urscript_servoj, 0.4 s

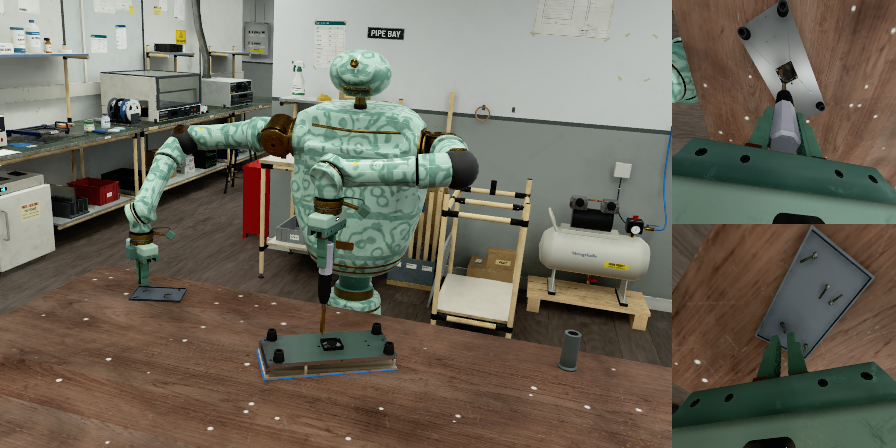R joints -18 86 -15 92 99 -60 49, 298 -567 799, 0 0 -100, 48 88 0, 10. L joints 100 19 -97 98 124 -102 11, 451 43 1012, 0 0 -100, 99 -15 0, 29. Torso joints 351. Base. Camera 1757 454 1515, -92 -27 -29, -30 95 5
servoj([-0.3177, 1.4929, -0.2532, 1.6065, 1.7299, -1.0452, 0.8502]) # right
rq_move(231) # right
servoj([1.7481, 0.3377, -1.6859, 1.7108, 2.1674, -1.7751, 0.1960]) # left
rq_move(187) # left
set_torso([0.351])
set_base([0.000, 0.000, 0.0000])

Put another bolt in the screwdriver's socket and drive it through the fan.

servoj([-0.3188, 1.4935, -0.2532, 1.6067, 1.7299, -1.0433, 0.8493]) # right
servoj([1.7337, 0.3359, -1.6896, 1.7097, 2.1490, -1.7662, 0.1940]) # left
rq_move(210) # left
